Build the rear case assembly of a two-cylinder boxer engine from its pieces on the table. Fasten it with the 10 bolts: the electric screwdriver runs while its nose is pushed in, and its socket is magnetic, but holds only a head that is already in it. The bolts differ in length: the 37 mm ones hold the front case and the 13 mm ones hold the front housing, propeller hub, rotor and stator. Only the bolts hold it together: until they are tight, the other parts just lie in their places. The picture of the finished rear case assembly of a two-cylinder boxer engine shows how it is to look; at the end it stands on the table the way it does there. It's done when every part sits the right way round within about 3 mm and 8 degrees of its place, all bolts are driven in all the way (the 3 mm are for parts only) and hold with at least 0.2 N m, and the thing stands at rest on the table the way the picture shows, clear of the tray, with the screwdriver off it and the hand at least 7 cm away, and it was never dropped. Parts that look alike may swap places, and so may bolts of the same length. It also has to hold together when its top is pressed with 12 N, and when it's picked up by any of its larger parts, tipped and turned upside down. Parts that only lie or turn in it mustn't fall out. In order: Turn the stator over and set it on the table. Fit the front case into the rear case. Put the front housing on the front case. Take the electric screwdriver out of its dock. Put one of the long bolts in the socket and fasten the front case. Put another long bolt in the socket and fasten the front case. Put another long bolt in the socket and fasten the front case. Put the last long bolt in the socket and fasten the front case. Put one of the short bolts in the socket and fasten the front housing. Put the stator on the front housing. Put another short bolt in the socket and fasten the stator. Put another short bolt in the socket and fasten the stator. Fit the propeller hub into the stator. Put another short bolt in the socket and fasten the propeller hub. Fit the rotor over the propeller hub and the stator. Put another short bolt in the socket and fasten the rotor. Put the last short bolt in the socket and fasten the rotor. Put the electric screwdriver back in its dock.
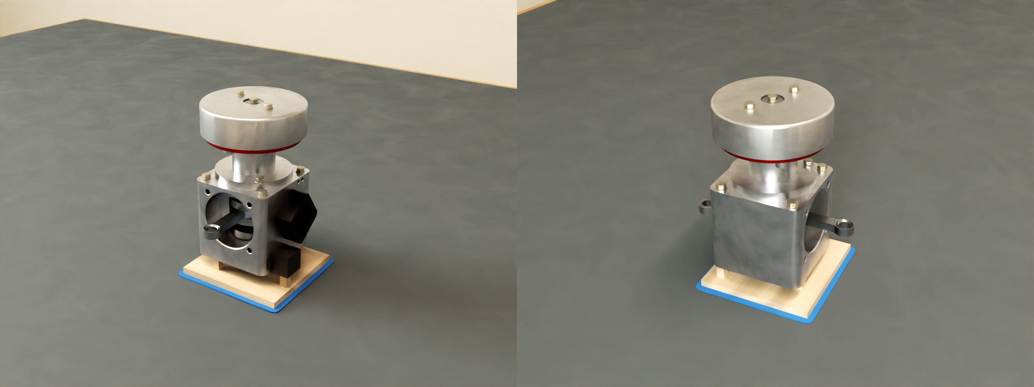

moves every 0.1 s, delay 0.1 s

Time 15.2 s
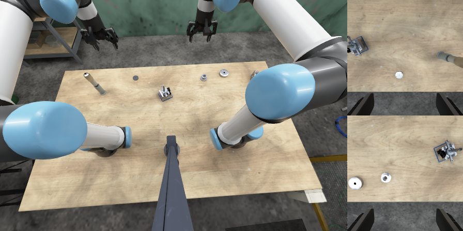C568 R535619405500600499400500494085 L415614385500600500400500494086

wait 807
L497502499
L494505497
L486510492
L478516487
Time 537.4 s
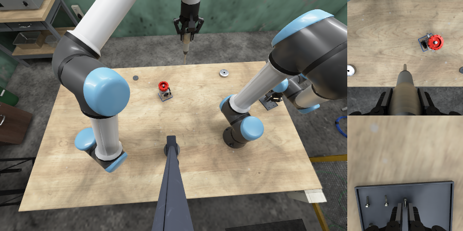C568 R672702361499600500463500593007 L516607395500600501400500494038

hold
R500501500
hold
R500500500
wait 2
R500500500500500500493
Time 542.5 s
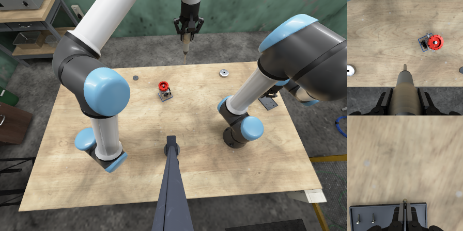C568 R656694365487599494462501592002 L516607395500600500400500494038

R453490511494499512500
R453490510494499513500
R454489510495499513500
R455489510495499512500
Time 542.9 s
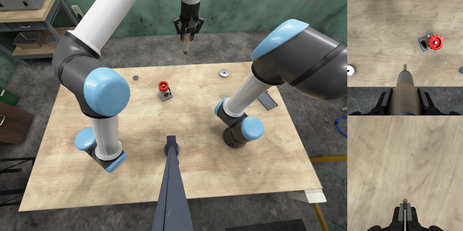C568 R636689369471594484460503592002 L516607395500600501400500494038

R455490510495499512500
R455491510494499513500
R454490511494499513500
R453489511494499512500
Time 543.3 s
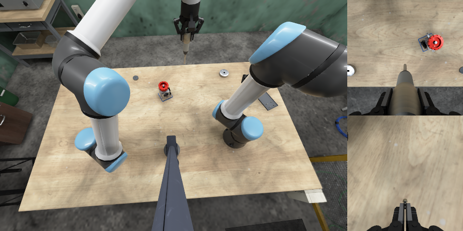C568 R616685373456587476457504590002 L516607395500600501400500494038

R454489511495499512500
R454490511495500513500
R455490510494500513500
R456489511494499512500
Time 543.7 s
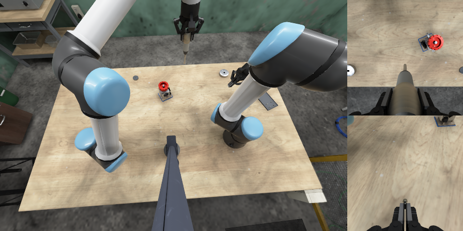C568 R595680378443576468455504589002 L516607395500600501400500494038

R456489511495499512500
R455489510495500512500
R454489511494500513500
R454489511494500513500
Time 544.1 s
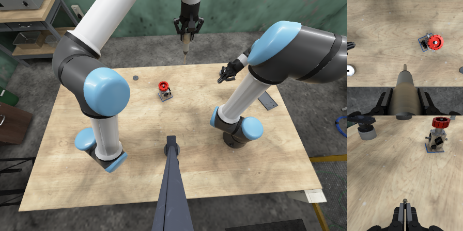C568 R576675383432563461453504588002 L516607395500600501400500494038

R454489511494500513500
R455489511495499512500
R456489510495499512500
R457489510494500512500
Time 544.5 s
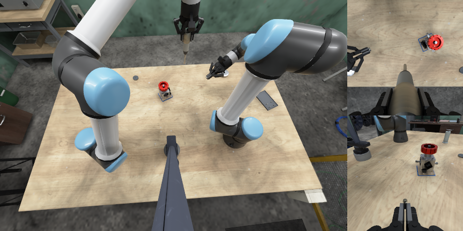C568 R556670387424547455450503587002 L516607395500600501400500494038

R456489511494500512500
R455490511494500512500
R454490511494500512500
R455490511494500512500
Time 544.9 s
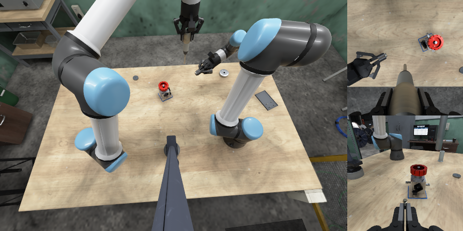C568 R536665392418530451449502586002 L516607395500600501400500494038

R459490510495500511500
R468492508495500510500
R479496506497500507500
R489499504498501504500
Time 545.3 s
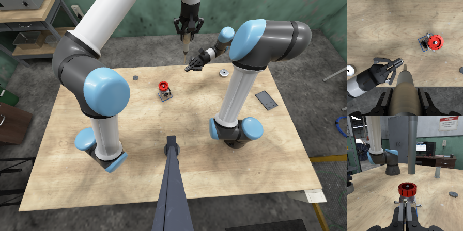C568 R520661396416515448448501585002 L516607395500600501400500494038

R496499502
R499500500
hold
hold
hold
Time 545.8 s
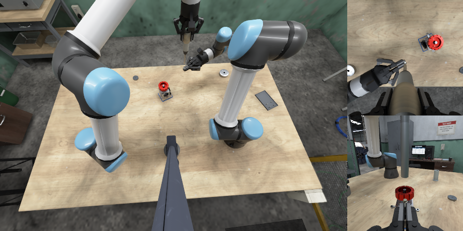C568 R519661396415513449449501586002 L516607395500600500400500494038

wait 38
L500501500
L500505500
L500510500
L500515500
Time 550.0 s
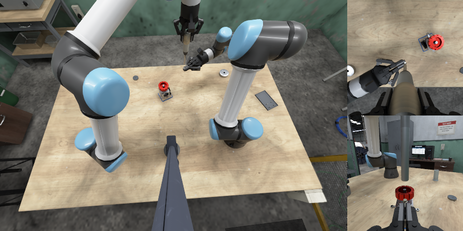C568 R519661396415513449449501586002 L516609395500600501400500494038

L500515500
L500511500
L500506500
L500504500
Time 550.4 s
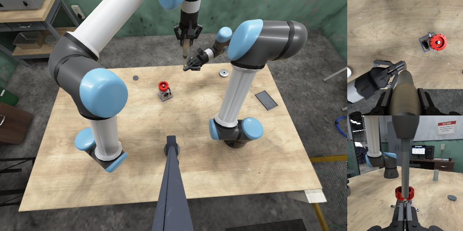C568 R519661396415513449449501586002 L516615395500600500400500494038

L500502500
L500501500
hold
L500500500
R500499500
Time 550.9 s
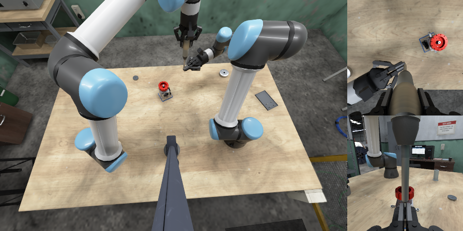C568 R519661396415513449449501586002 L516616395500600500400500494038

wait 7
L500501500
L500502500
L500503500
L500504500
L501504501
L501505501
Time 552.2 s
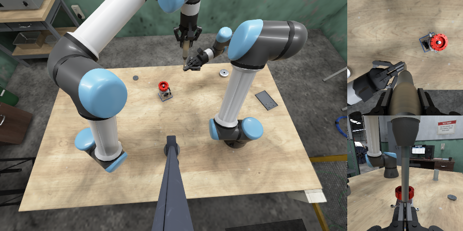C568 R519661396415513449449501586002 L516616395500600500400500494038

L501506500
hold
L500503500
hold
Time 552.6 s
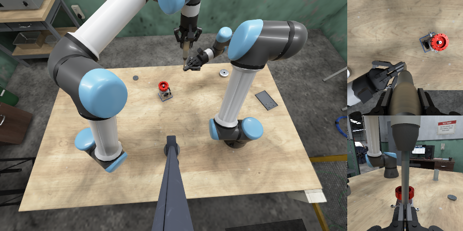C568 R519661396415513449449501586002 L516618395500600501400500494038

L500501500
L500498500
L500497500
hold
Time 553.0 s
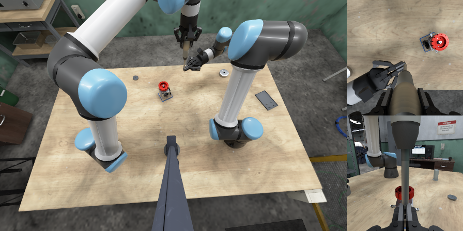C568 R519661396415513449449501586002 L516617395500600501400500494038

hold
L500500500
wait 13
R500500500500499500514
R500500500500500500508
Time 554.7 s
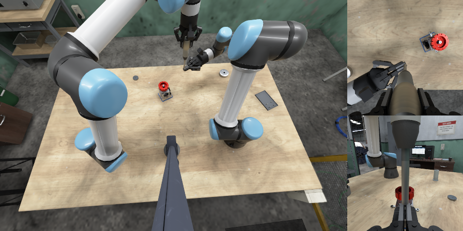C568 R519661396415513449449501586001 L517617395500600501400500494038

R500500500500500500500
hold
hold
R501500501
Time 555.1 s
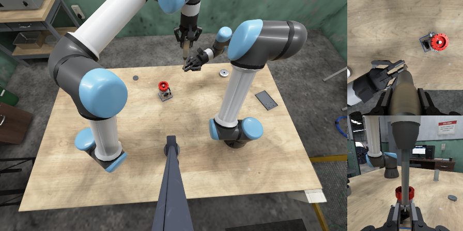C568 R519661396415513449448501586014 L517617395500600500400500494038

R504499503
R509499505
R514498508
R520499507501500499500 L497500499
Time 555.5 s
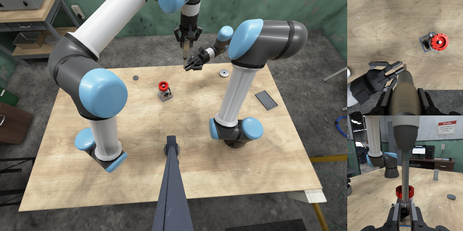C568 R521660398415513449448501586014 L517617395500600500400500494038

R527501504502500497500 L493501496
R534504499502501494500 L486502492
R541508494504501491500 L478504488
R543509490505501490500 L470507484
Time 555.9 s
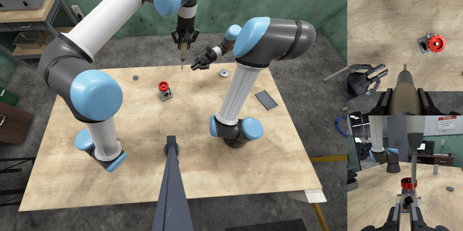C568 R535661399416520450449501586014 L512618393500600500400500494038

R544510488505501489503 L465509482501500500500
R544511488506501488503 L464509481
R545510487506501488503 L463509480
R546510487505501488496 L465510481
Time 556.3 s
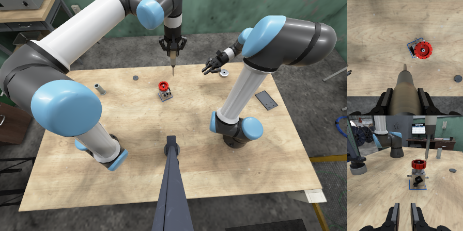C568 R554666393419536454452502588017 L497623385501600501400501494038

R546511488505501488495 L470511483
R546511488506500488500 L477512488
R546510487506500487500 L486513493
R546511487506501487500 L493511496500500501500
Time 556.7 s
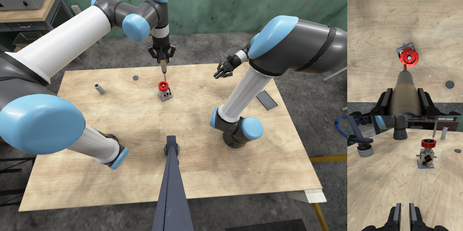C568 R575671388425552459454503589012 L485629379500600501400501494038

R545511487505501488500 L497507499
R545511487505501488500 L500503500
R546511487505500487503
R546511488505500487500
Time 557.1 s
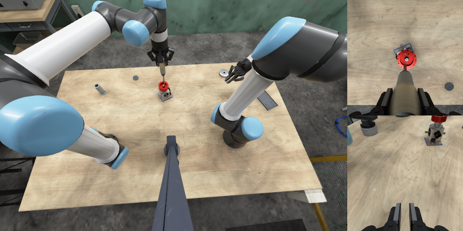C568 R595675382434567466457504590012 L484632378500600501400500494038

R547510488506501488494 L500499500
R547510488506501488500
R547510488505501487500
R547510488505501487500
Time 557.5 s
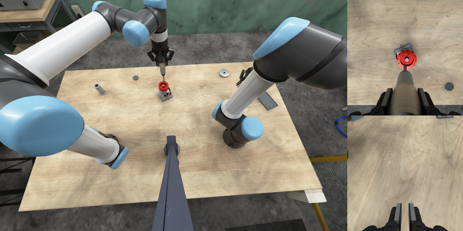C568 R615680377446580474460503591010 L484632378500600501400500494038

R547510488505501488500
R547510488505501488500
R546510488505501487500
R546510488505500487500
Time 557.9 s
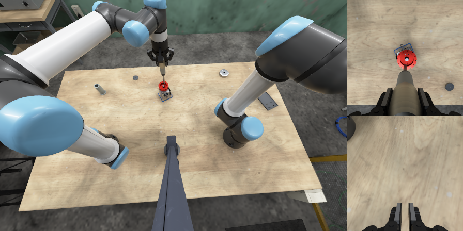C568 R636685371460590481462503593010 L484632378500600501400500494038

R544510489505500488500
R545510489505501488500
R546510489505502488503
R546509488505501488503
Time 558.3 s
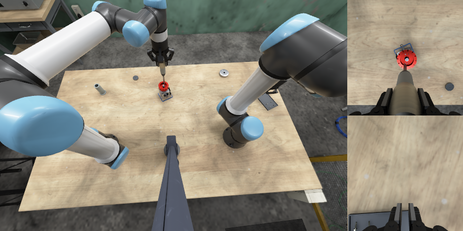C568 R656689366476596489464502593010 L484632378500600501400500494038

R547510487505501488496
R546510488505501488500
R541509490505501489500
R532507492504501491500
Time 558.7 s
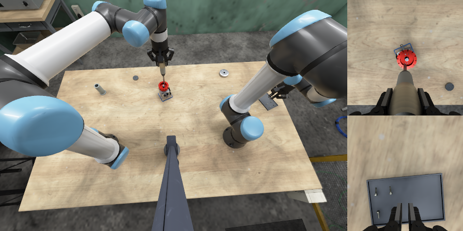C568 R676694361491600497466500594009 L484632378500600501400500494038

R522505495503500493500
R513503497
R505501499500500498500
hold
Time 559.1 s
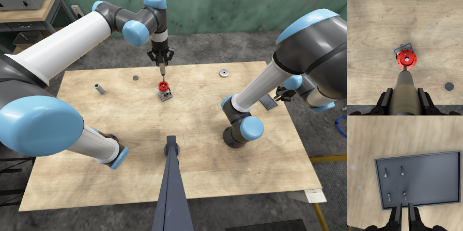C568 R685695359499600500467499594009 L484632378500600501400500494038

hold
hold
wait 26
L500500500
L500502500
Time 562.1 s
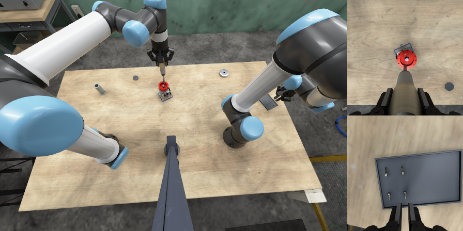C568 R685695359499600500467500594009 L484632378500600501400500494038

L500504500
L500504501
L500503501
L500502500
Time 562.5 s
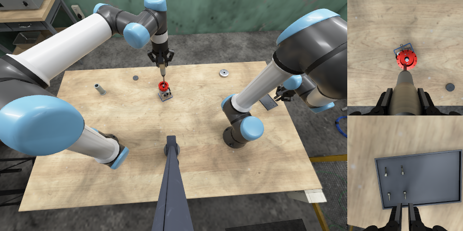C568 R685695359499600500467500594009 L484634378500600501400500494038

L500502500
L500502500
L500502500
L500502500
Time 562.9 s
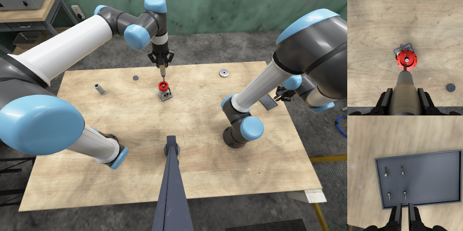C568 R685695359499600500467500594009 L484635378500600502400500494038

L500503500
L500503500
L500502499
L500502500
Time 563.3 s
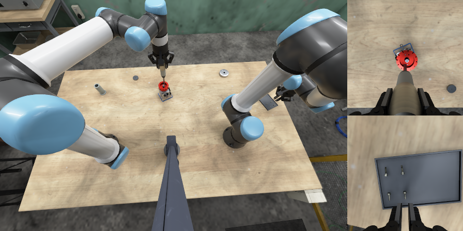C568 R685695359499600500467500594009 L484637378500600501400500494038

hold
L500499500
hold
hold
